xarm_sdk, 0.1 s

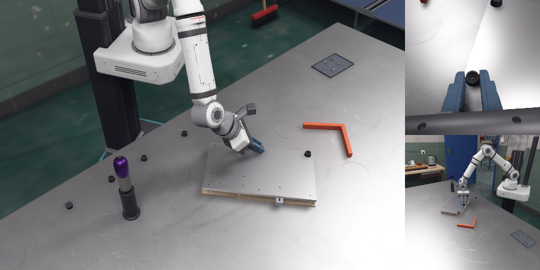R 540 -342 808, 61 36 -71, 51 -86 1, 17. Base. Camera 628 -1152 1651, -22 67 -71, 95 31 0
arm.set_servo_cartesian([540.0, -342.3, 808.3, 179.6, -44.8, 31.0])
arm.set_gripper_position(132)
base.move(0.0, 0.0, 0.0)

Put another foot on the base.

arm.set_servo_cartesian([540.1, -342.3, 807.1, 179.5, -45.0, 31.0])
arm.set_gripper_position(96)
base.move(0.2, 0.0, 0.0)
